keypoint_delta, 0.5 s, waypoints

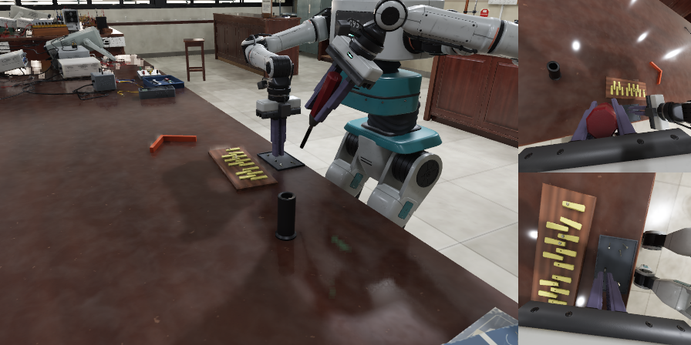R 58 446 1168, 0 100 0, 90 0 44, 8. L 134 250 926, -50 84 22, -45 -47 76, 33. Base. Camera 489, 0 40 91, 100 0 0

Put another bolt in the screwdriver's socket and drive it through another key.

R501509500496500498504500501 L500499500516515475486484525 B500500500
